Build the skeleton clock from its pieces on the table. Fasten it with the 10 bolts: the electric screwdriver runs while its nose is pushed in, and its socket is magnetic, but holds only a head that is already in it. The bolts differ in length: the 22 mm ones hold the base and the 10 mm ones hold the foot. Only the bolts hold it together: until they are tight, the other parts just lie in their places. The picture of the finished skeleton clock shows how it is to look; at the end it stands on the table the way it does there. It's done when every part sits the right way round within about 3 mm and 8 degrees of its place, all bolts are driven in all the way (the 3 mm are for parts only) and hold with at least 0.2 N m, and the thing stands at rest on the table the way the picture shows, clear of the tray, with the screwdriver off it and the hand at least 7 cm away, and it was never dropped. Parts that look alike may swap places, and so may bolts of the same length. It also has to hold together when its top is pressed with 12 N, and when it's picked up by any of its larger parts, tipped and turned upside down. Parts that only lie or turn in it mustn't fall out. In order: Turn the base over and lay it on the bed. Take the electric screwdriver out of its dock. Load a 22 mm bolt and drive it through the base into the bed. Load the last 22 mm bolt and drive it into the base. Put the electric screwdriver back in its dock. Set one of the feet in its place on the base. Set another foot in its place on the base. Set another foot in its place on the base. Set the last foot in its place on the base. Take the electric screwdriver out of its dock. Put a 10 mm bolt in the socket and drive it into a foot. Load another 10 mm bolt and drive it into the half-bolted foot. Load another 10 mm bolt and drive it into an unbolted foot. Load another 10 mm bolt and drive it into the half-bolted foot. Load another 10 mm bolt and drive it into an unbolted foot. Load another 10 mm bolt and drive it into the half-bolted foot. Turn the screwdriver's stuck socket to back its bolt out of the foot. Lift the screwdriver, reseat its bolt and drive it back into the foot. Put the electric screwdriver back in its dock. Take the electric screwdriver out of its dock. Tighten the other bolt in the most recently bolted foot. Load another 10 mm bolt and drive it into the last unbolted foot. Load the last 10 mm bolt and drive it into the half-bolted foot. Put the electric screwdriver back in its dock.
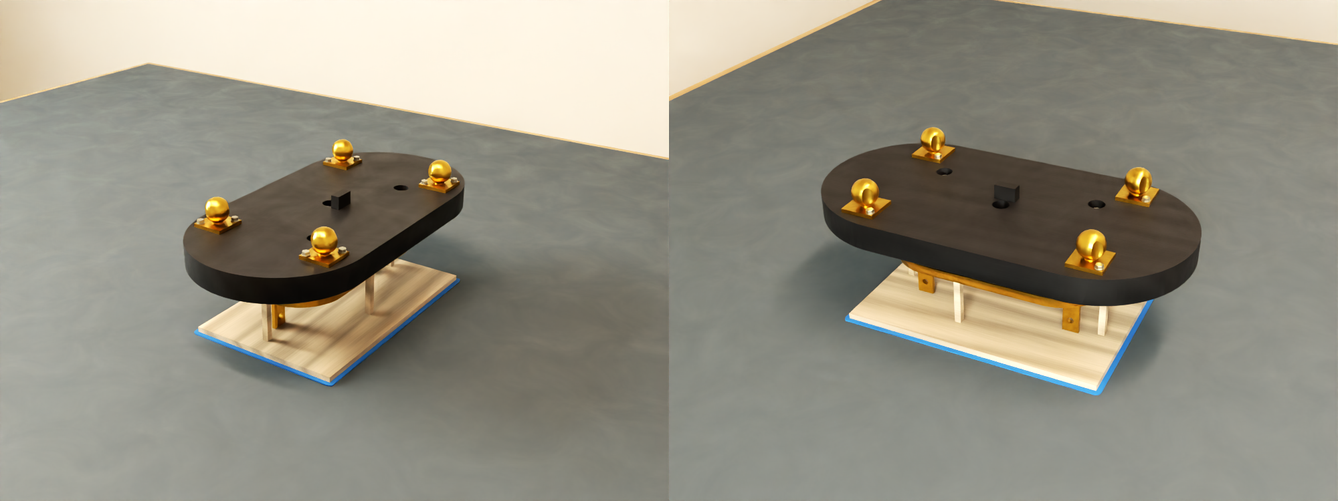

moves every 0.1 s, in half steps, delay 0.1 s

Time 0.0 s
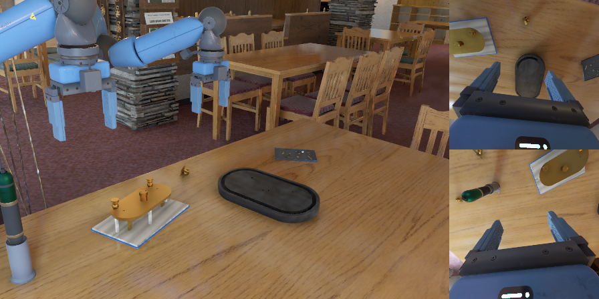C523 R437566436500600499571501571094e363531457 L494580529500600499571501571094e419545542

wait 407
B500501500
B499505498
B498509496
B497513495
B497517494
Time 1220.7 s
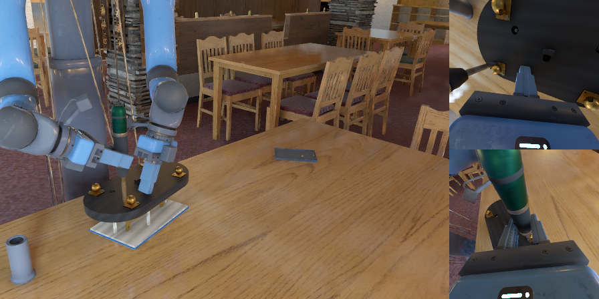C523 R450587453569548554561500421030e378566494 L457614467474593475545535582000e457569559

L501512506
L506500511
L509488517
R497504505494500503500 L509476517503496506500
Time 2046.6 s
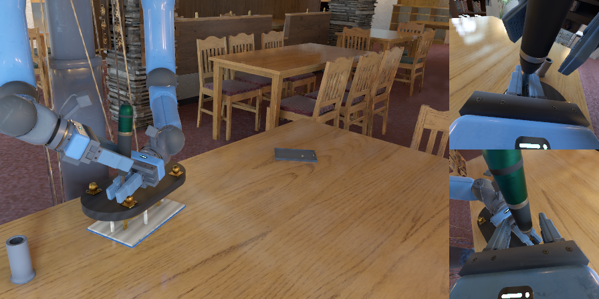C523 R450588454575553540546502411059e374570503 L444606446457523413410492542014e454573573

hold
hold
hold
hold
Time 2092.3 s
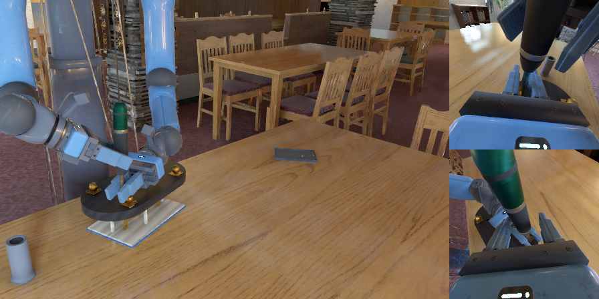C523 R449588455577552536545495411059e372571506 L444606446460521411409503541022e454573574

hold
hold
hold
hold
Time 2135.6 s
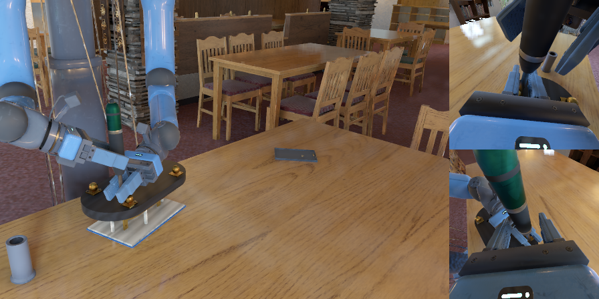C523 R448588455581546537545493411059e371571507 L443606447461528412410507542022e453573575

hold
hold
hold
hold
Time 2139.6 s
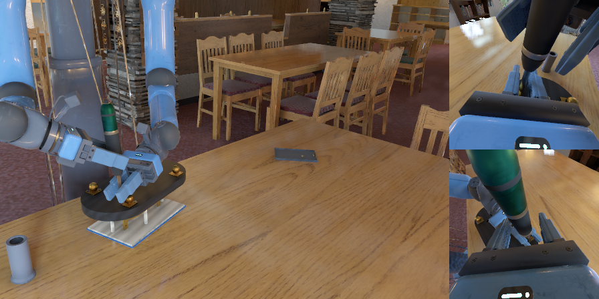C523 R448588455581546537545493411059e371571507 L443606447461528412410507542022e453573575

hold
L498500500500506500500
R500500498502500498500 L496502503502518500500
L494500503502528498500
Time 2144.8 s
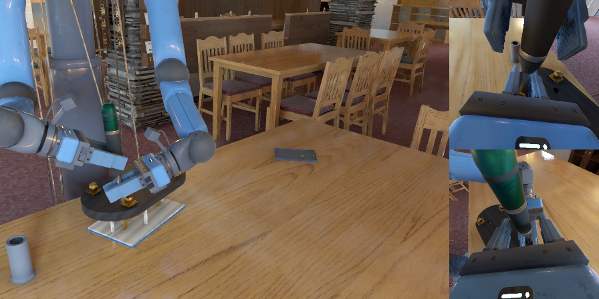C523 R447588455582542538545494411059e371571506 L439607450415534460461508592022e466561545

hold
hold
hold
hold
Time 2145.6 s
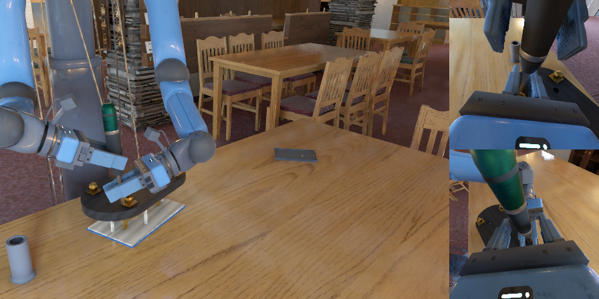C523 R447588455582542538545494411059e371571506 L439607450415534460461508592022e466561545

hold
hold
hold
hold
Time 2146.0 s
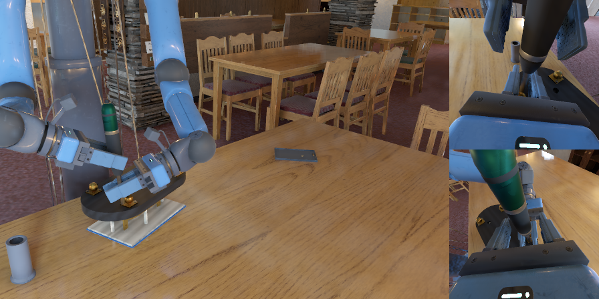C523 R447588455582542538545494411059e371571506 L439607450415534460461508592022e466561545

hold
hold
hold
hold
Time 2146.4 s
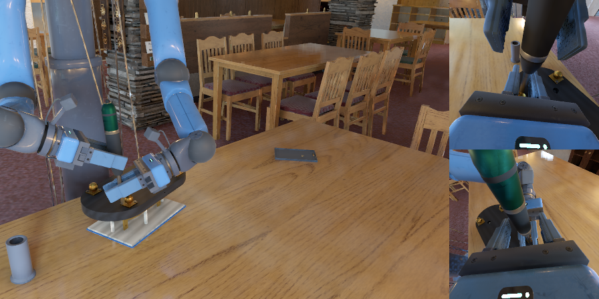C523 R447588455582542538545494411059e371571506 L439607450415534460461508592022e466561545

hold
hold
hold
hold
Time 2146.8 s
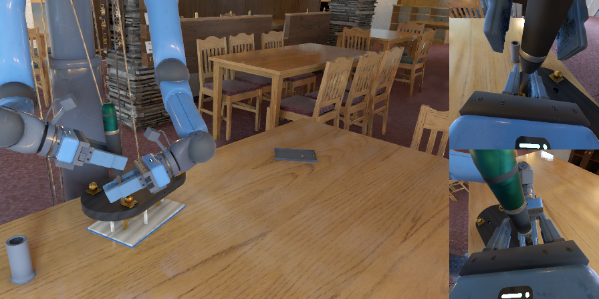C523 R447588455582542538545494411059e371571506 L439607450415534460461508592022e466561545

hold
hold
hold
hold
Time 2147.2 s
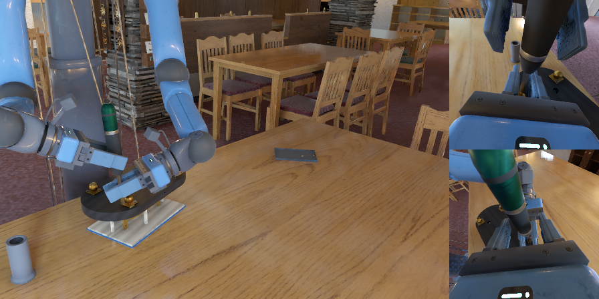C523 R447588455582542538545494411059e371571506 L439607450415534460461508592022e466561545

hold
hold
hold
hold
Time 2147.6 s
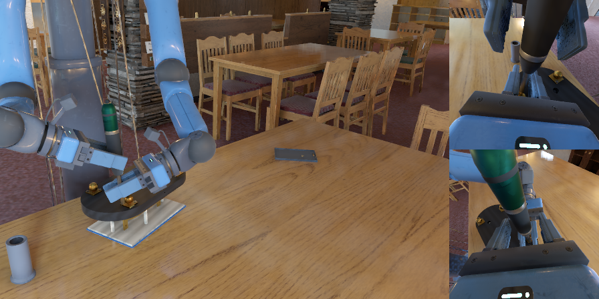C523 R447588455582542538545494411059e371571506 L439607450415534460461508592022e466561545

hold
hold
hold
hold
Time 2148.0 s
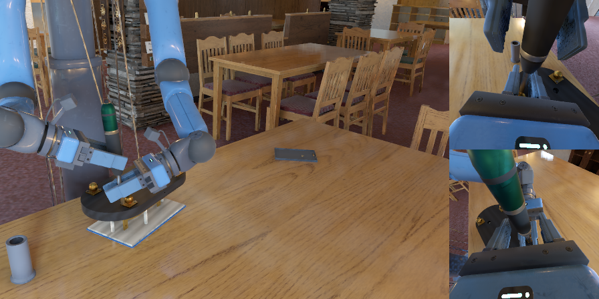C523 R447588455582542538545494411059e371571506 L439607450415534460461508592022e466561545

hold
hold
hold
hold
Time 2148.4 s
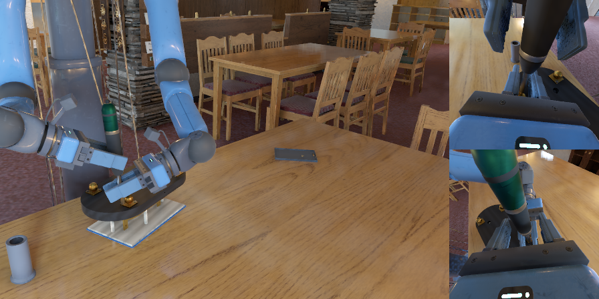C523 R447588455582542538545494411059e371571506 L439607450415534460461508592022e466561545

hold
hold
hold
hold
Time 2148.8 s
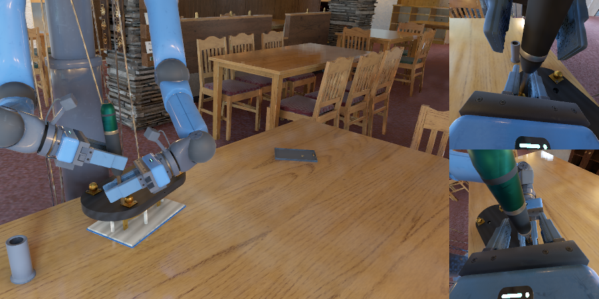C523 R447588455582542538545494411059e371571506 L439607450415534460461508592022e466561545

hold
hold
hold
hold
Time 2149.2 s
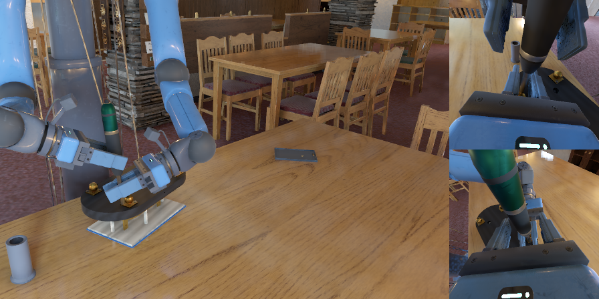C523 R447588455582542538545494411059e371571506 L439607450415534460461508592022e466561545

hold
hold
hold
hold
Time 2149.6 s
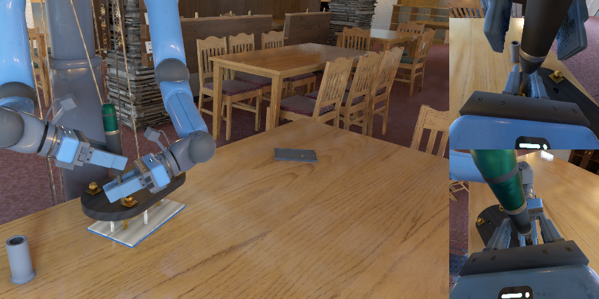C523 R447588455582542538545494411059e371571506 L439607450415534460461508592022e466561545

hold
hold
hold
L500500500502500498500
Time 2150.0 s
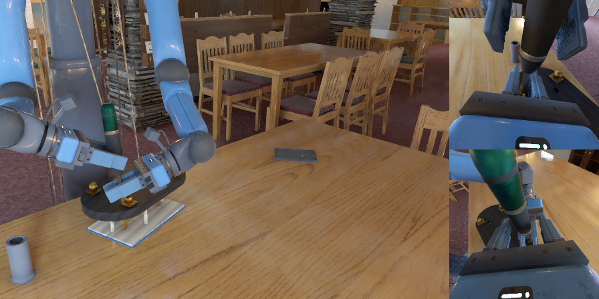C523 R447588455582542538545494411059e371571506 L439607450415534460461508592022e466561545

L502500500502500498478
hold
hold
hold
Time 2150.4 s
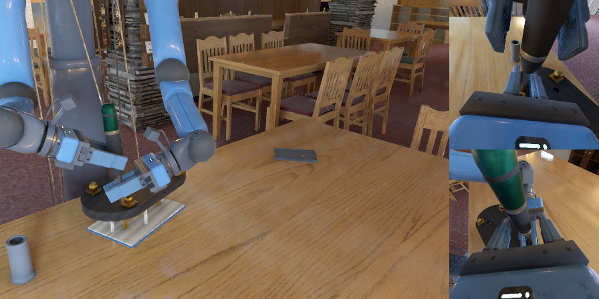C523 R447588455582542538545494411059e371571506 L440607450415535461461508592014e466561545

L500498500
hold
hold
hold
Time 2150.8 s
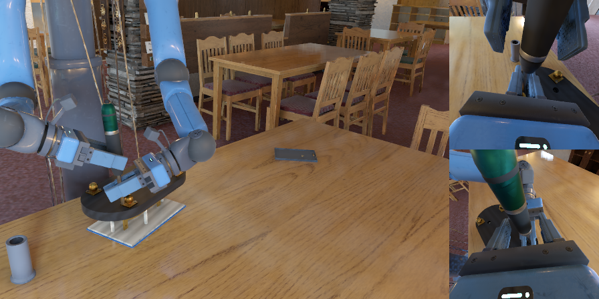C523 R447588454582542538545494411059e371571506 L439607450415535461461508592014e465561545

hold
hold
L500498500500496500500
L500498498500490500500
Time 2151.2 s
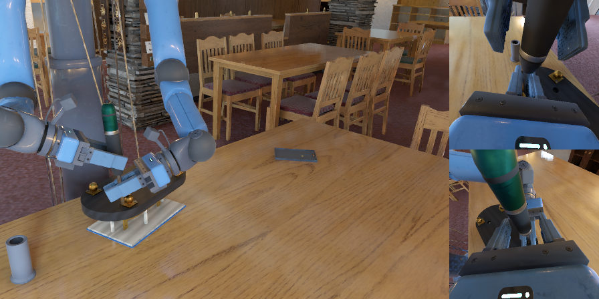C523 R447588455582542538545494411059e371571506 L439607450415535460460508592014e465561545

L501498496498486500500
L501498496498484500500
L501498496500484500500
L501498496500484500500
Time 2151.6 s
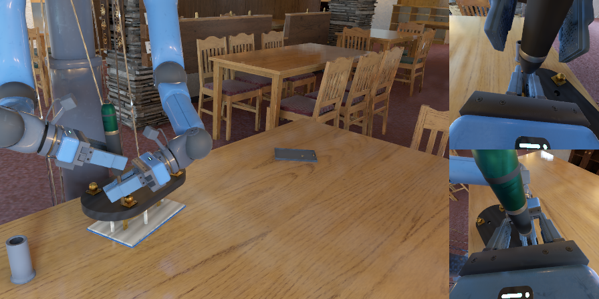C523 R447588455582542538545494411059e371571506 L440607449420535451451508587014e464564550

L501498496500484500500
L502498498500484500500
L502498498500484500500
L504498497500484500500
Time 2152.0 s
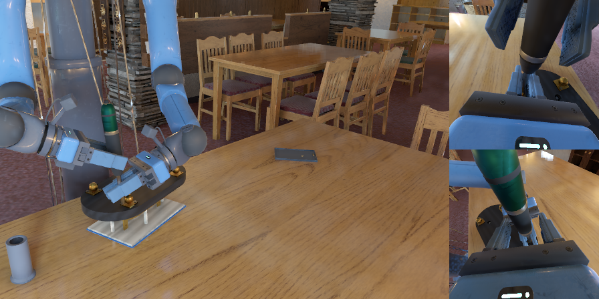C523 R447588454582542538545494411059e371571506 L440607448426535442441508580014e461567556

L504498497500484500500
L504498497500484500500
L504500497500484500500
L504500497500484500500
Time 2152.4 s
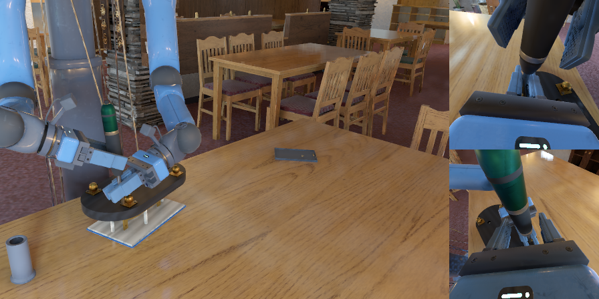C523 R447588455582542538545494411059e371571506 L441607448434535434432508572014e459569561

L504500497500484500500
L502500500500484500500
L502500500500484500500
L502500500500484502500
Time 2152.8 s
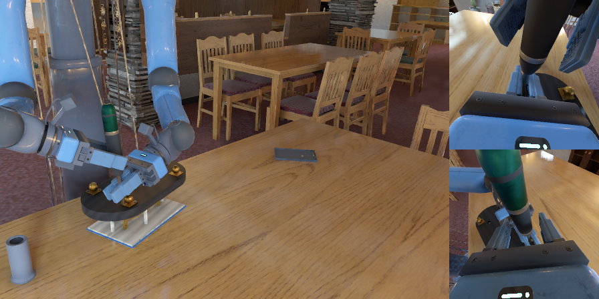C523 R447588455582542538545494411059e371571506 L442607447443534426423509563014e457571566

L502500500500484502500
L502502500500484500500
L502502500500484500500
L502504500502486502500
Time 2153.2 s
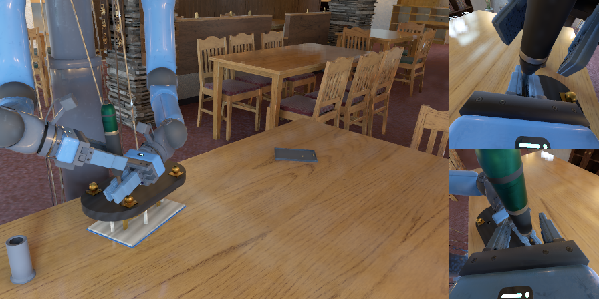C523 R447588455582542538545494411059e371571506 L442607446452534419416509553014e455572570

L502504500502484502500
L502504502502484500500
L500504502502488500500
L501504504502494502500
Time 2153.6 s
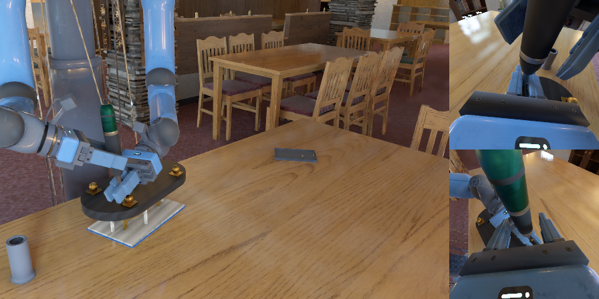C523 R447588455582542538545494411059e371571506 L443607446462534414410509543014e453573573

L499504504
hold
hold
hold
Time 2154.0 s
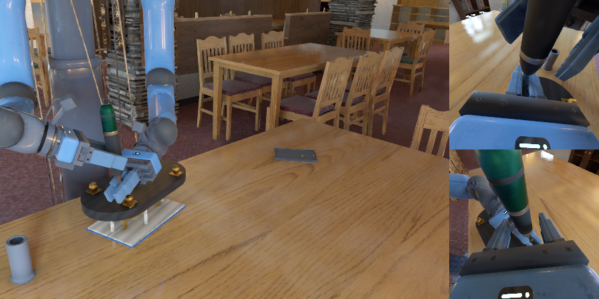C523 R447588455582542538545494411059e371571506 L443607446464534413409509541014e453573574

hold
hold
hold
hold
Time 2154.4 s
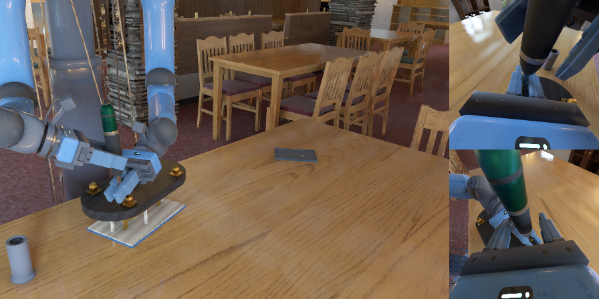C523 R447588454582542538545494411059e371571506 L443607446463534413410509542014e453573574

hold
hold
hold
hold
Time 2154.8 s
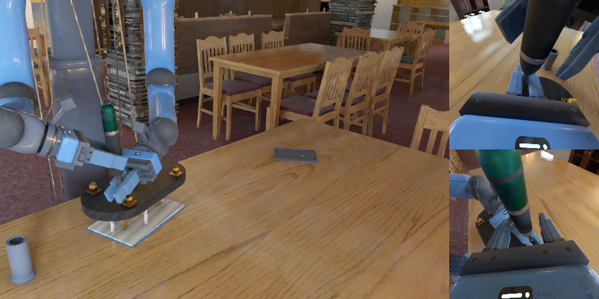C523 R447588454582542538545494411059e371571506 L443607446463534414410508542014e453573574

hold
hold
hold
hold
